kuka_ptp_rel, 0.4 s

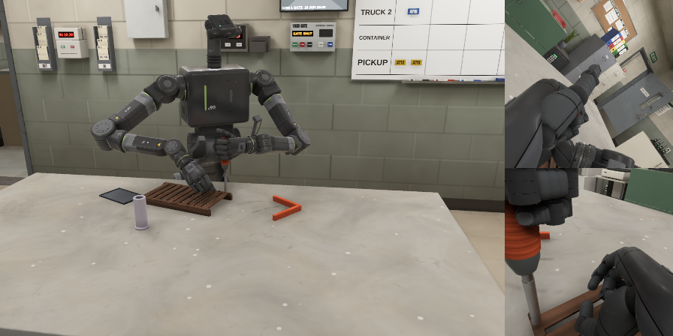R joints 39 58 -59 117 16 -38 90, 495 -168 50, 24 52 -82, 97 -13 21, 6, tips 18 32 106, 18 62 108, 6 43 74, -10 40 66, -21 39 60. L joints 44 16 -56 95 111 -22 24, 432 -163 221, -42 -91 7, -91 41 -6, 0, tips 67 -94 79, 22 -44 75, 5 -38 70, -12 -37 69, -29 -48 75. Torso joints 249. Base. Camera 1905 -592 618, -88 36 -31, 38 93 -1

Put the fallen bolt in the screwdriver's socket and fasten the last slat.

R: GRIP(5.7)
L: PTP_REL {A1 -0.27, A2 0.22, A3 0.03, A4 0.26, A5 -0.05, A6 -0.04, A7 -0.19}
L: SET_middle({middle_x 0.0, middle_y 0.2, middle_z -1.0})
